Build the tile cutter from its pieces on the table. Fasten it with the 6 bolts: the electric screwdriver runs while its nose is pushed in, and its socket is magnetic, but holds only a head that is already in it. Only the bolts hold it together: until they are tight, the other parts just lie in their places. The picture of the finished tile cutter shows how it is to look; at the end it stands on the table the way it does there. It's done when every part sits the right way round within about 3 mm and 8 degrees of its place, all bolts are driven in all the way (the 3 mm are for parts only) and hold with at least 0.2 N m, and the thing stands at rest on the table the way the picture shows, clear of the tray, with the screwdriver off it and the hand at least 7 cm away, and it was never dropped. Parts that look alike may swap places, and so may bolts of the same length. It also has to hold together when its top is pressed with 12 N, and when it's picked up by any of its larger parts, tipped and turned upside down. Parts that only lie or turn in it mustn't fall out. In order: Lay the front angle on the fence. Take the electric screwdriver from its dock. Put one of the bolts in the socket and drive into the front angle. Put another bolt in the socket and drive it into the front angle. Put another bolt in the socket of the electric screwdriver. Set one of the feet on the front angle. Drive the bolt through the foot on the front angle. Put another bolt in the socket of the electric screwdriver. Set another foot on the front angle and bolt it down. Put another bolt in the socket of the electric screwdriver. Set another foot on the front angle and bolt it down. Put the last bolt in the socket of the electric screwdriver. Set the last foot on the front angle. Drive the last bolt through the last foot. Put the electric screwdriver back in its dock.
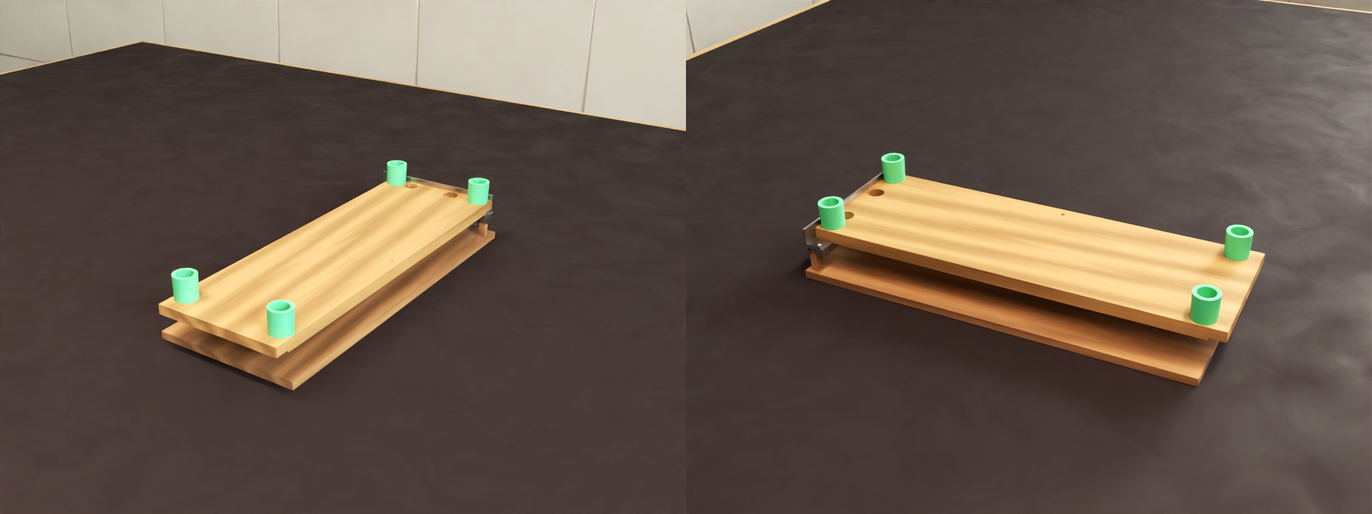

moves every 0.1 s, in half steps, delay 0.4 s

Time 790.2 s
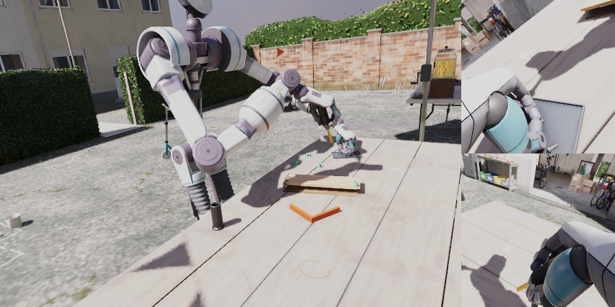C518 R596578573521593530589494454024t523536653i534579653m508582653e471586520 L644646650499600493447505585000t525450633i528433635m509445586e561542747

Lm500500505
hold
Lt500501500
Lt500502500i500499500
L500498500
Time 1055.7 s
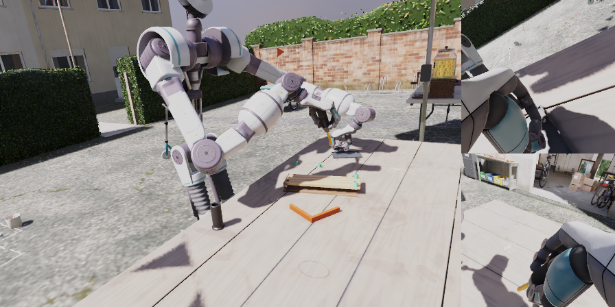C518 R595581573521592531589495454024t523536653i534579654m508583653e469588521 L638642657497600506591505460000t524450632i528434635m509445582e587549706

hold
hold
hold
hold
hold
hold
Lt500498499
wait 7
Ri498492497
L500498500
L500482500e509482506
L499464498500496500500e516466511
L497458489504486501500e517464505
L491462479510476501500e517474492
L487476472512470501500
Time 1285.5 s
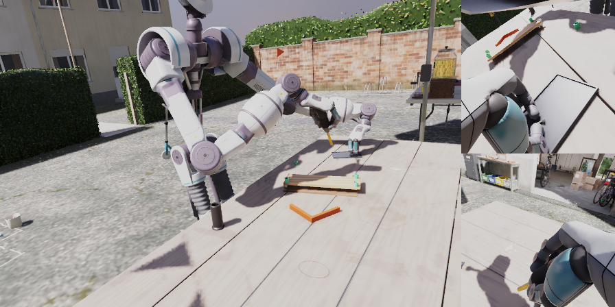C518 R595580573522592534589496454021t522537653i533577654m508581653e468590524 L654646647493600499560505580001t524457633i527426635m509446592e575572694

Lt500498500m500500496
L498502499t500498500i500502500m500500496
L498502499t500502502i500499502m500500508
L499504502t500499502i500502502
Lt500501501i500499501
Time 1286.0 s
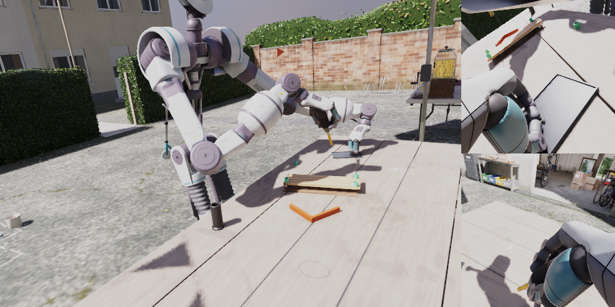C518 R595580573522592534589496454021t522537653i533577654m508581653e468590524 L654647647493600498560505580000t524451631i528431633m509446586e575572694

Lt500498500i500502500m500499500
Lt501496498i501504498m500500496
L500504500
L498502499m500500496
Lt500498500i500501500m500500496
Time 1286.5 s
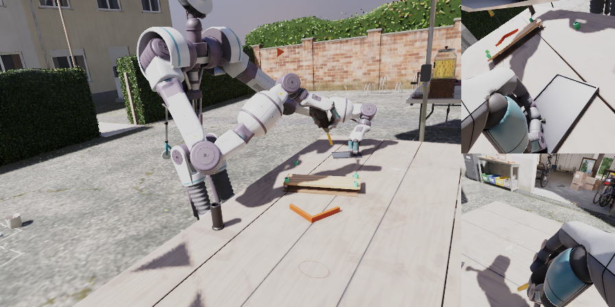C518 R595580573522591534589496454021t522537653i533577654m508581653e468590524 L654646647493600498560505580000t524451632i528433635m509446592e575572694

Lm500500496
L500502500m500500496
hold
Lm500499499
hold
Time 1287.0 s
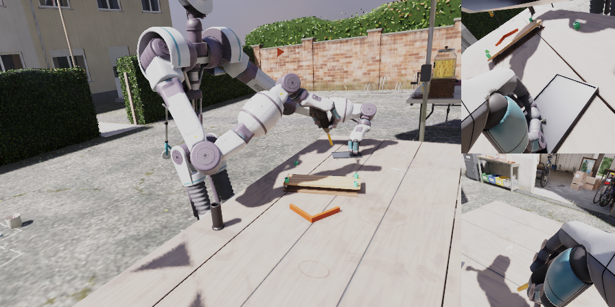C518 R595580573522592534589496454021t522537653i533577654m508581653e468590524 L654647647493600499560505580000t524450632i528434634m509446587e575573694

Lm500500501e498506493
hold
hold
hold
hold
hold
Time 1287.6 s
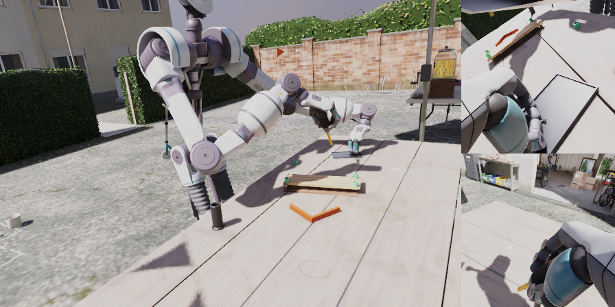C518 R595580573522592534589496454021t522537653i533577654m508581653e468590524 L654646647493600499560505580000t524450632i528434634m509445583e574573694

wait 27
Lt501498499
hold
hold
hold
L499500502
Rt501525492 L499498502m500500499
L500496500
L500494500m500499498
L500490500
L499490502
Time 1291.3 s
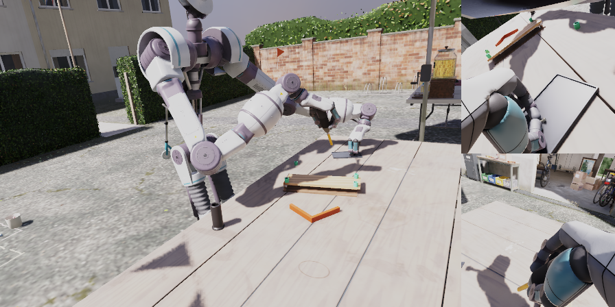C518 R595580573522592534589496454021t522537653i533577654m508581653e468590524 L654646647493600499560505580000t524450632i528434634m509445584e574573693

L500488500
L500486500
L500490500
hold
hold
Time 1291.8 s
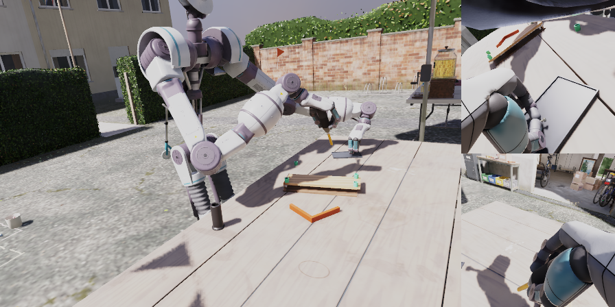C518 R595580573522592534589496454021t522537653i533577654m508581653e468590524 L654644647493600499560505580000t524450632i528434634m509445582e574573694

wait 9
Lt500498499
hold
hold
hold
hold
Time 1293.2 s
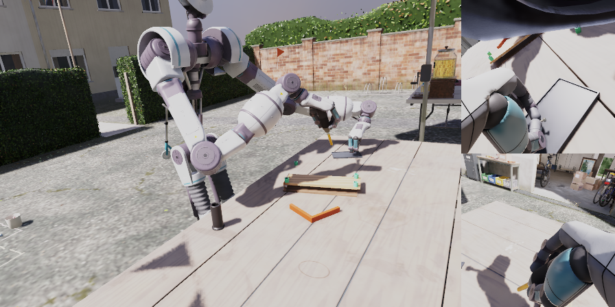C518 R595580573522592534589496454021t522537653i533577654m508581653e468590524 L654643647493600498560505580000t524450632i528434634m509445582e574573695

hold
hold
Ri499493498
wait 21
R500498500 L500490500
R503500503 L500472500
R505502505 L500450500
R504502507e505490489 L499430502
R503502505498500501500e506482477 L499418502e504480530
R503500503e509480475 L500418500e511466542
R503504505 L498434499e515460544
